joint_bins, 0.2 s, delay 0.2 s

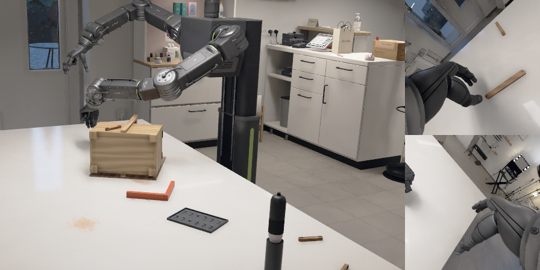R joints -32 112 17 106 -91 33 -157, 519 -382 271, 0 0 -100, 99 17 0, 81, tips 13 -11 103, 20 89 104, 5 89 105, -8 34 56, -18 33 51. L joints 56 0 -69 56 75 -56 -41, 530 -123 78, 0 0 -100, -10 99 0, 29, tips 12 -19 105, 20 -60 105, 5 -60 105, -8 -34 55, -18 -33 50. Torso joints 758. Base. Camera 1152 1934 622, -47 -84 -26, -88 48 4

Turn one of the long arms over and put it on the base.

128 128 128 128 128 128 128 255 128 128 128 128 128 128 128 128 128 128 128 128 128 128 128 119 134 123 144 119 133 137 93 128 128 128 128 128 128 128 128 128 128 128 128 128 128 128 128 128 128 128
